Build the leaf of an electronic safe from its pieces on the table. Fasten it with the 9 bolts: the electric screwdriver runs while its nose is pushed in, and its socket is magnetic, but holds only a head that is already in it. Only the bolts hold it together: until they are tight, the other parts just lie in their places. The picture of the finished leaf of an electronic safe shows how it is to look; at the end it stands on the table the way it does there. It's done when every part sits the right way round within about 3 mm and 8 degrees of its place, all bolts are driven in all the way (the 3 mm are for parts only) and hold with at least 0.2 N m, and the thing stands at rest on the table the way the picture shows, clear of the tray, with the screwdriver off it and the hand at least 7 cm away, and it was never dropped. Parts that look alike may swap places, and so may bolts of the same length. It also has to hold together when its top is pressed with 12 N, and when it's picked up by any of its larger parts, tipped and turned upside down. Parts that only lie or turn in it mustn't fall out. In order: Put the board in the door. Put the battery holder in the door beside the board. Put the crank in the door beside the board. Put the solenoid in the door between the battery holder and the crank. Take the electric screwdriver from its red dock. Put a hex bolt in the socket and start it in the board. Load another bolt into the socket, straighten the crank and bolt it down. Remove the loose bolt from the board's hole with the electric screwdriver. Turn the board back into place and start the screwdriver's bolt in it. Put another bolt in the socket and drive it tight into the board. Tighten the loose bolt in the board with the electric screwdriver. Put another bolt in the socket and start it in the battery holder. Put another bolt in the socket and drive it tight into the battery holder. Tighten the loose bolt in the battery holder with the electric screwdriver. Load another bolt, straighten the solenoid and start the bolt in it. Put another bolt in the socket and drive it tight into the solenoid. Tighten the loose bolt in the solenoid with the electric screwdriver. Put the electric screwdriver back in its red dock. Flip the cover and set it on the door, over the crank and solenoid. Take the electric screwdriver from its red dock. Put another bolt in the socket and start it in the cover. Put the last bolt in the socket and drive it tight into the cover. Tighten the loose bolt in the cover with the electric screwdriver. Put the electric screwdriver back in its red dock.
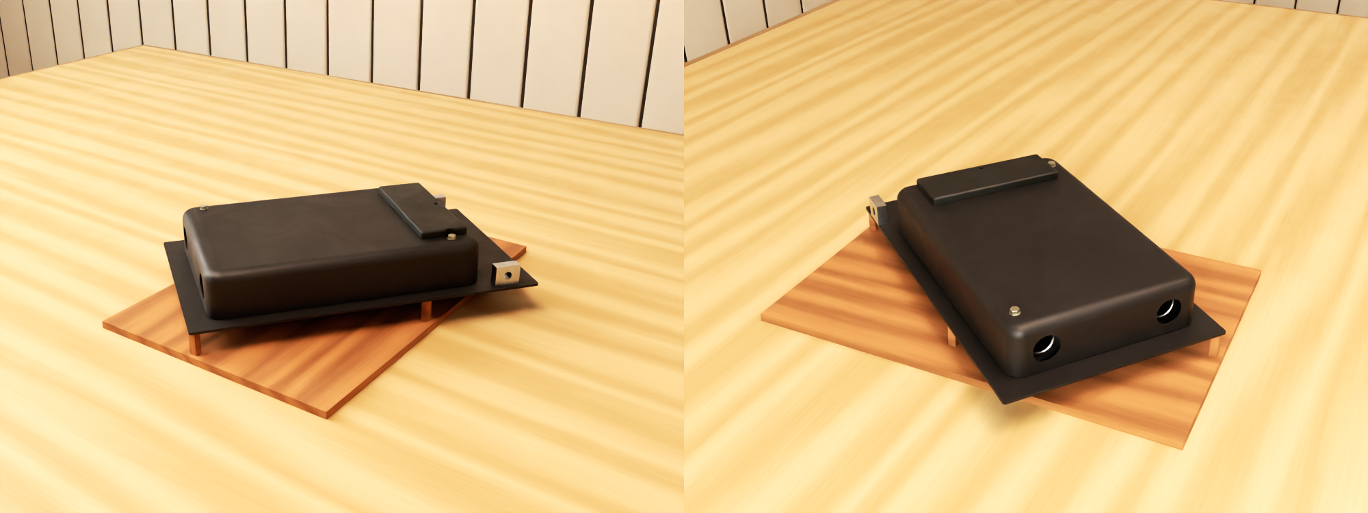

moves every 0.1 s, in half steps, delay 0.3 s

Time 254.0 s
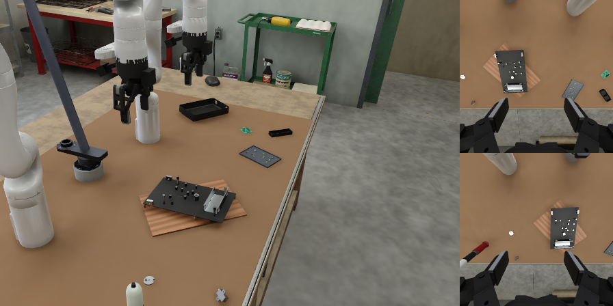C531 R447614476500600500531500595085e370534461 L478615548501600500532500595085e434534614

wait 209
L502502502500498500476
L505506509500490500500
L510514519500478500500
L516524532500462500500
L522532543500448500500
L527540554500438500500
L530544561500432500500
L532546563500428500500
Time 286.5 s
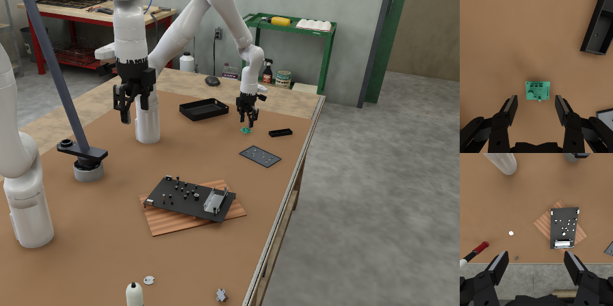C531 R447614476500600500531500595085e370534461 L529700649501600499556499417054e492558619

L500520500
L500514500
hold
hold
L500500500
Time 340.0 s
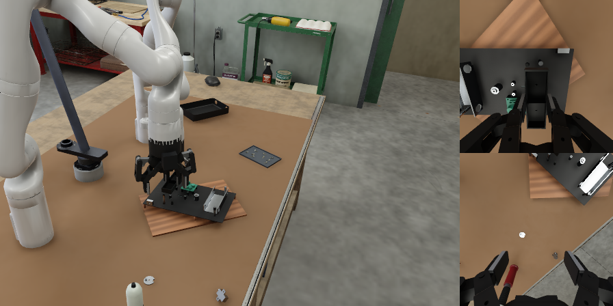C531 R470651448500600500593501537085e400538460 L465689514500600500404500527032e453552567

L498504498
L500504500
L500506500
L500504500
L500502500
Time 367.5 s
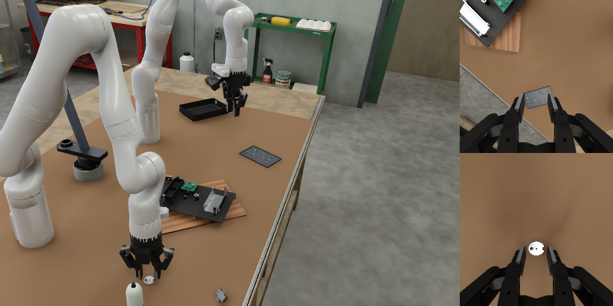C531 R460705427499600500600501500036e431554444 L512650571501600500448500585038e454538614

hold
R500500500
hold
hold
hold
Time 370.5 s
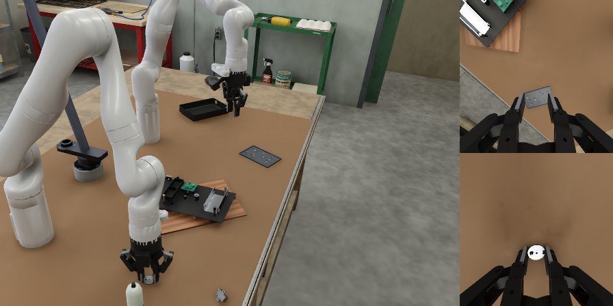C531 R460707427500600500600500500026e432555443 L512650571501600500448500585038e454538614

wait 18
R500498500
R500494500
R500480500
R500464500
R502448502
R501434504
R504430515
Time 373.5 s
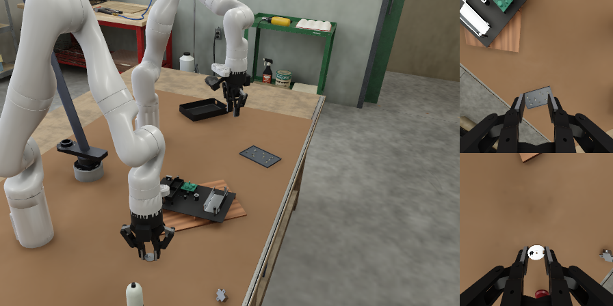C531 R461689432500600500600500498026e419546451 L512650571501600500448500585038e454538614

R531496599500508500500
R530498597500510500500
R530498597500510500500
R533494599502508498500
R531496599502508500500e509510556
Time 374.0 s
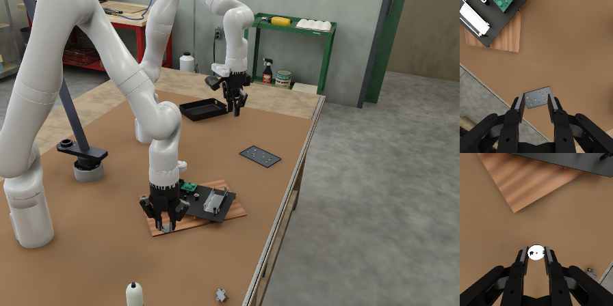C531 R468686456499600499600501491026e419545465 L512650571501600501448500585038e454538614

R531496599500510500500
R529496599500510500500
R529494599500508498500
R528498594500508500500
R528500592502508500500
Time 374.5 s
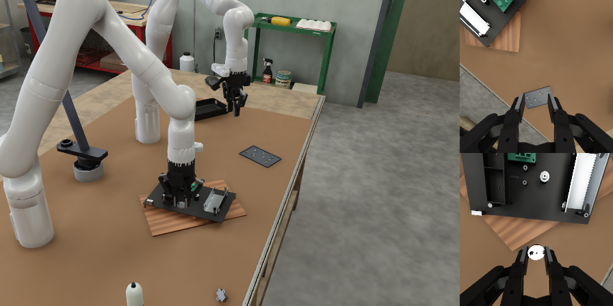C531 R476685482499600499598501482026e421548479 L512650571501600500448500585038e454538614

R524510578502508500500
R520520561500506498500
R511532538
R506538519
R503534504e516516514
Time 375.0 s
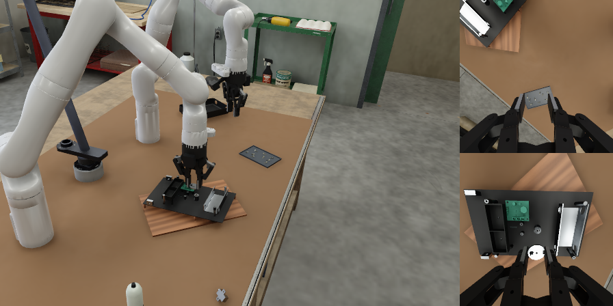C531 R483685505500600500597500474026e425553491 L512650571501600500448500585038e454538614

R500526500502502500500
R500514500
R500508500
hold
hold
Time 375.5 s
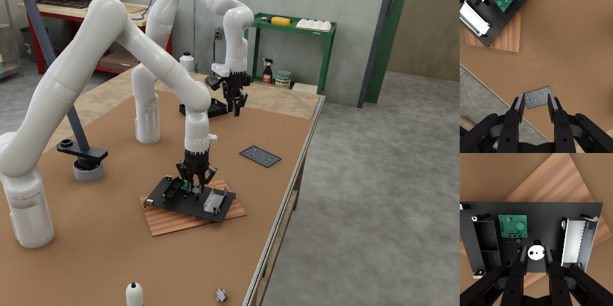C531 R484693509500600500596500473026e429558496 L512650571501600500448500585038e454538614

hold
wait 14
R500502498499500496500
R500504498496502487500
R500504498494502483500
R502504500
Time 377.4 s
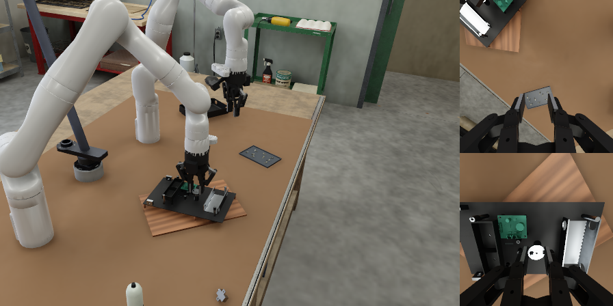C531 R484694509500600500596500473026e430558496 L512650571501600500448500585038e454538614

R500506500499500496500
R500506500
hold
R500504500
hold
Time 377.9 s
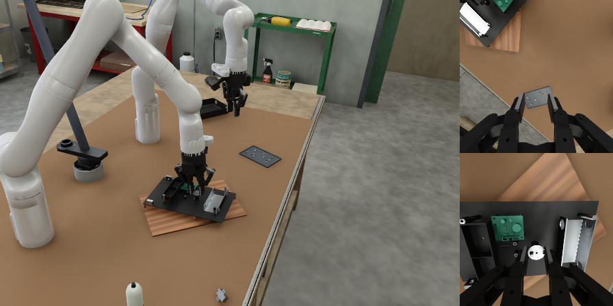C531 R484695508508600497596491472026e426557499 L512650571501600500448500585038e454538614

R500504498
R500500500
hold
hold
R500500500
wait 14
R500502498
hold
R498504498
hold
hold
R500502498
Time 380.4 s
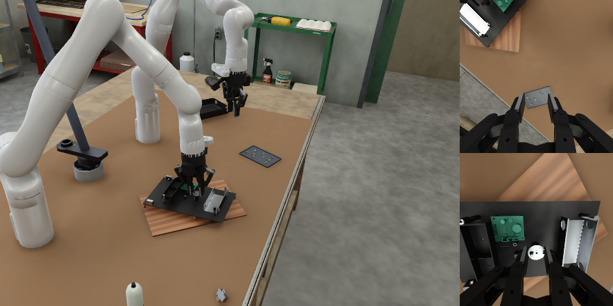C531 R484696508508600498596491472026e426557499 L512650571501600500448500585038e454538614

hold
R500504500
hold
hold
R498502500
hold
hold
R500502500
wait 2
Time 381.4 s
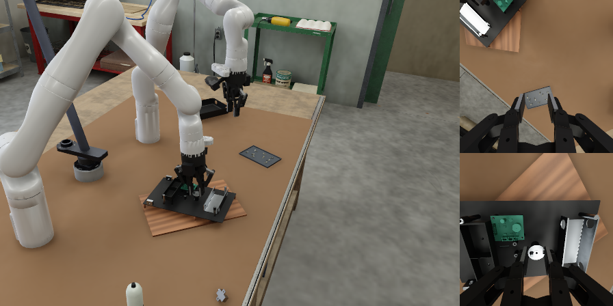C531 R484696508508600497596491472026e426557499 L512650571501600500448500585038e454538614

hold
hold
hold
hold
Re523494449
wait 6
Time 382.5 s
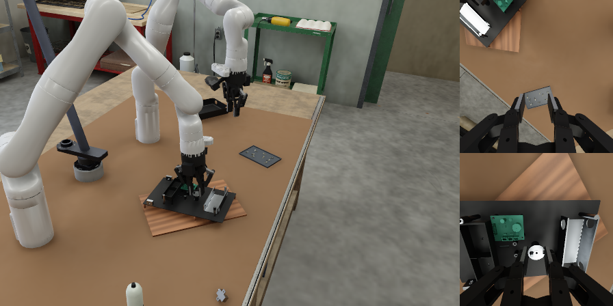C531 R484696508508600497596491472026e429556493 L512650571501600500448500585038e454538614

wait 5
R500504500
R500506500
hold
hold
hold
hold
R498506500
hold
R500506502
hold
R502506502
R502506500
hold
R502506498
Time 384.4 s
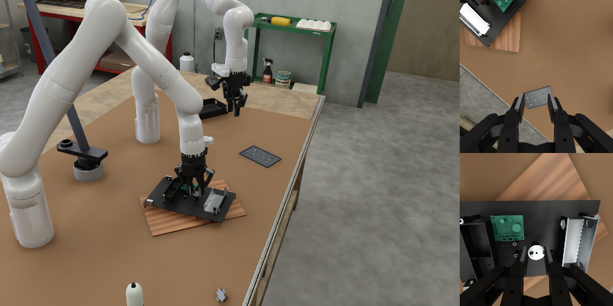C531 R484696508508600497596491472026e429556493 L512650571501600500448500585038e454538614

hold
R501504496
R499506496
hold
R496506497
R494506497
hold
R494506499
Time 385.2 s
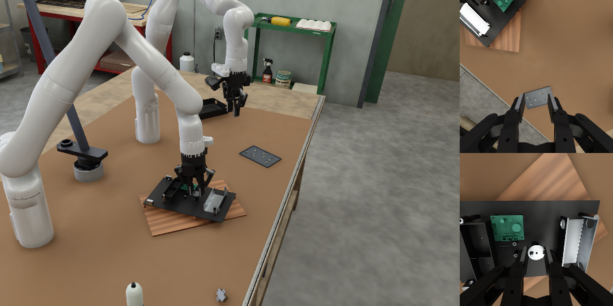C531 R484696508509600498596491472026e429556492 L512650571501600500448500585038e454538614

R496508503
hold
R495508505
R497506506
R499506508
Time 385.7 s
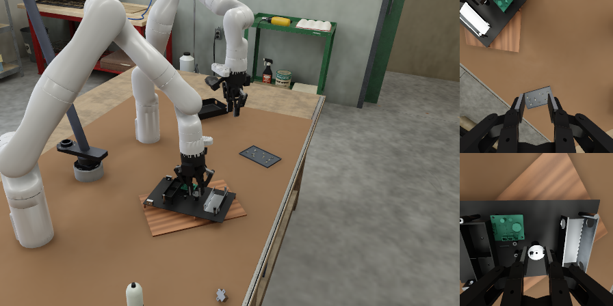C531 R484696508509600497595491472026e429556492 L512650571501600500448500585038e454538614

hold
R501506506
R501502504
R502502502
R502504502
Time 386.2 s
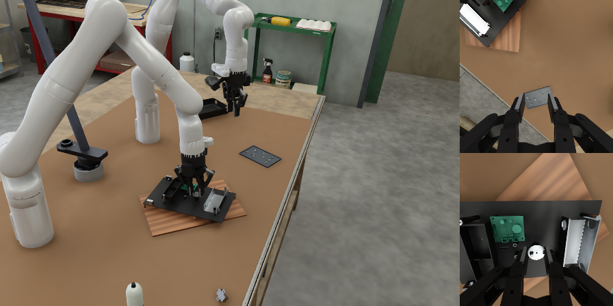C531 R484696508508600497596491472026e429557493 L512650571501600500448500585038e454538614

R502506502
hold
hold
R500506500498500500500
hold
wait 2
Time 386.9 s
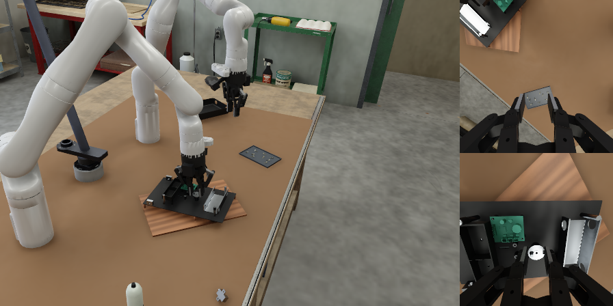C531 R484696508508600497596491472026e430557493 L512650571501600500448500585038e454538614

hold
hold
R498506502
R500506502
R502506500
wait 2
R504506501
R502506498
R503506496
hold
R501504496
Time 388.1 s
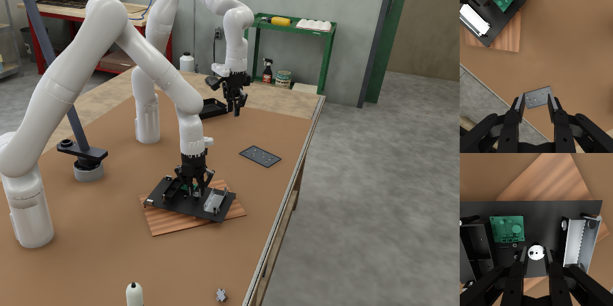C531 R484696508508600496596491472026e429557494 L512650571501600500448500585038e454538614

R499506496
hold
hold
R496506497
R496506499
hold
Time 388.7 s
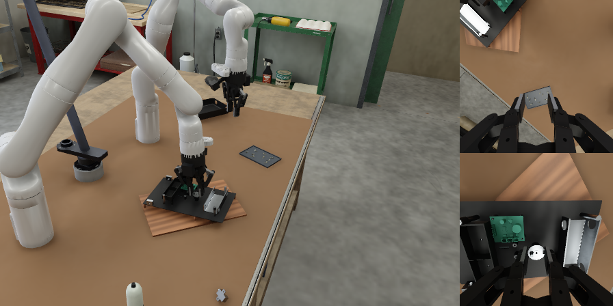C531 R484696508509600497596491472026e429557493 L512650571501600500448500585038e454538614

R496508501
R497508504
hold
R499508504
R501506506
hold
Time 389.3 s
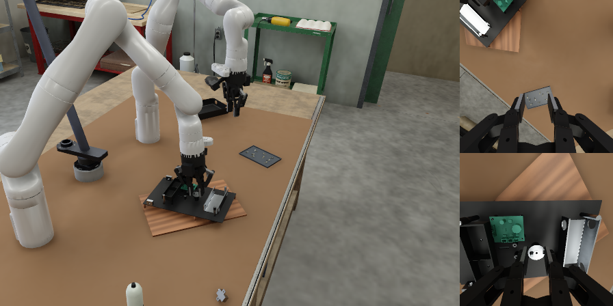C531 R484696508509600496595491472026e429557494 L512650571501600500448500585038e454538614

R503506504
R505506505
hold
R508504503
R508504501
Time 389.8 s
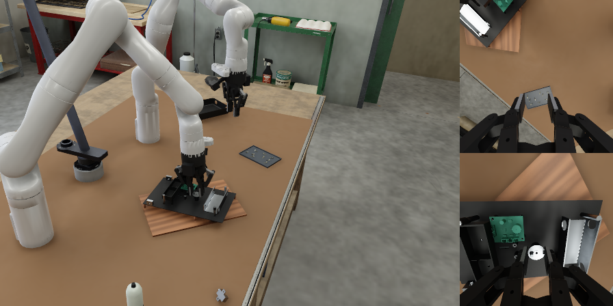C531 R484696508508600496596491472026e429557494 L512650571501600500448500585038e454538614

R508504499
hold
R508502497
R509502495
R507502493
R505502491
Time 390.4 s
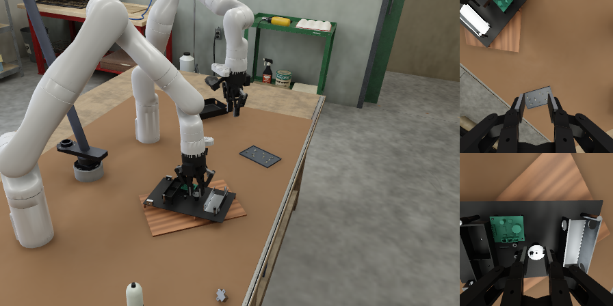C531 R484696508507600496596492472026e430557493 L512650571501600500448500585038e454538614

hold
R503504490
R502504488
R500506488
R499506490
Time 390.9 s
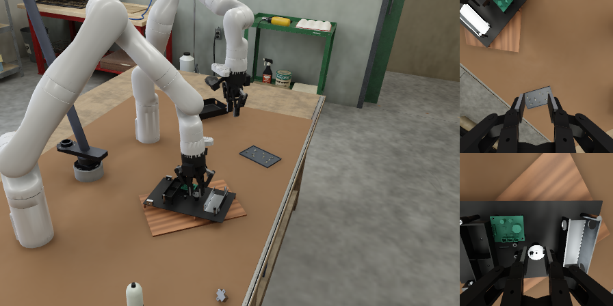C531 R484696508508600497596492472026e430557493 L512650571501600500448500585038e454538614

R497506490
R495506489
R493508491
R493508493
hold
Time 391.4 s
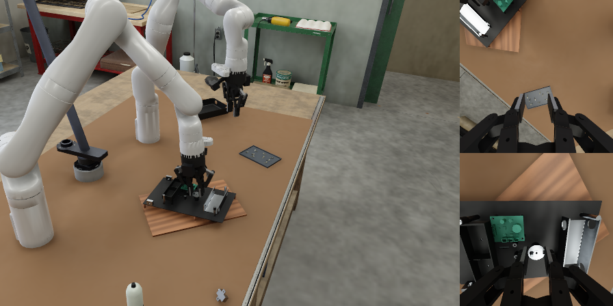C531 R484696508509600498596491472026e429556493 L512650571501600500448500585038e454538614

R491510495
R490510497
R490510499
R492510501
R492510503
R491510505
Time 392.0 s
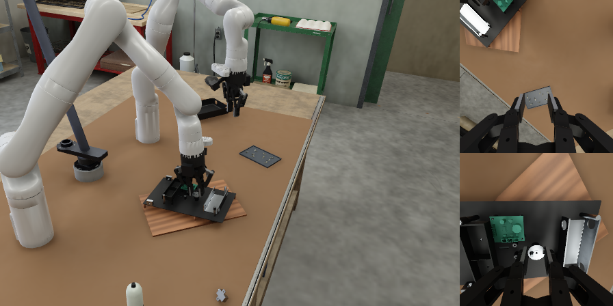C531 R484696508510599497595490472026e429556493 L512650571501600500448500585038e454538614

R493510505
R495510507
R497508508
R499508510
hold
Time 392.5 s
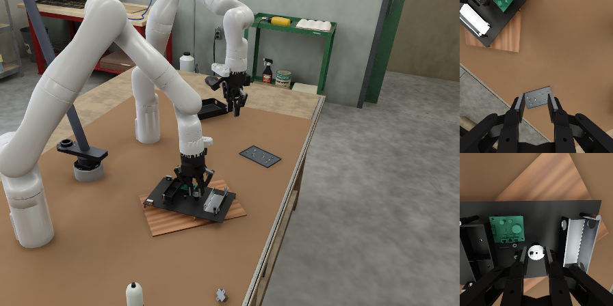C531 R484696508509599496595490472026e429556494 L512650571501600500448500585038e454538614

R503508508
R505506509
hold
R505504509
R507504507
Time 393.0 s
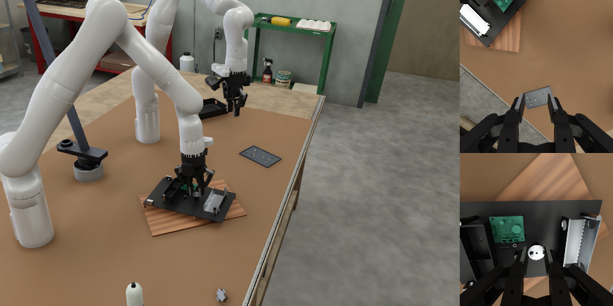C531 R484696508508600496595491472026e429557494 L512650571501600500448500585038e454538614

R509504505
R510502503502500498500
R500500500500500500500
hold
hold
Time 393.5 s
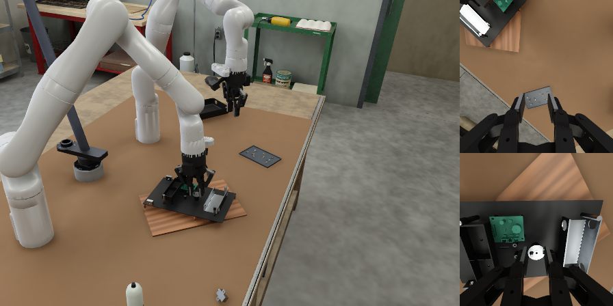C531 R484696508507600496596492472026e430557494 L512650571501600500448500585038e454538614

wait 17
R500500500500500500515
R500500500500500500507
hold
hold
hold
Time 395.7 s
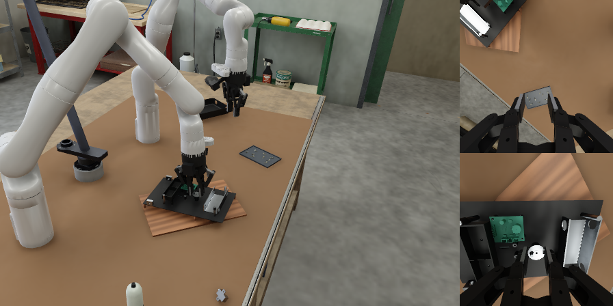C531 R484696508507600496596492472030e430557494 L512650571501600500448500585038e454538614

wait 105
R500498500
R500494500
R500486500
R500472502
R500460500
R501446494500502500500
